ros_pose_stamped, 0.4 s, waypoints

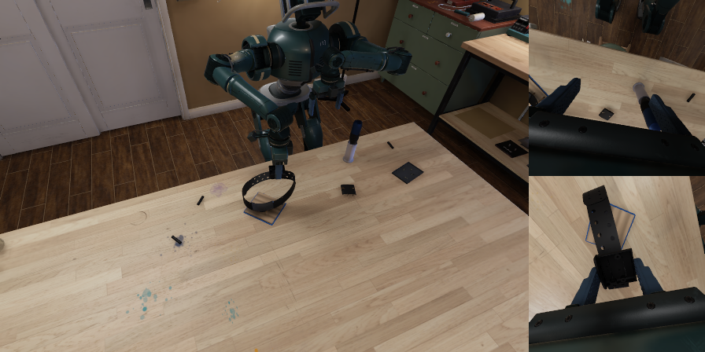R 552 -323 952, 0 -1 -100, -96 29 0, 53. L 350 -34 1000, 0 0 -100, 0 100 0, 110. Base. Camera 1223 -638 1691, -64 26 -72, 37 93 0
right_pose: {position: {x: 0.5515, y: -0.3234, z: 0.9524}, orientation: {x: 0.594, y: -0.804, z: 0.001, w: 0.002}}
right_gripper: {position: 0.0532}
left_pose: {position: {x: 0.3504, y: -0.0337, z: 1.0000}, orientation: {x: 0.000, y: 1.000, z: 0.000, w: 0.000}}
left_gripper: {position: 0.1100}
base: {forward: 0.0000, left: 0.0000, turn_left: 0.000}

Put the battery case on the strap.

right_pose: {position: {x: 0.5521, y: -0.3227, z: 0.9473}, orientation: {x: 0.592, y: -0.806, z: 0.001, w: 0.003}}
right_gripper: {position: 0.0475}
left_pose: {position: {x: 0.3509, y: -0.0339, z: 0.9997}, orientation: {x: 0.000, y: 1.000, z: 0.001, w: 0.000}}
base: {forward: 0.0000, left: 0.0003, turn_left: 0.000}
